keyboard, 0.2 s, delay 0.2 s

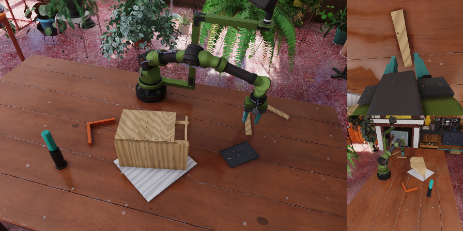R 385 835 838, 0 100 1, 99 1 -15, 45. Camera 887, 2 70 72, 100 -2 0

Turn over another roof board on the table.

> a2 f15 s19 x6
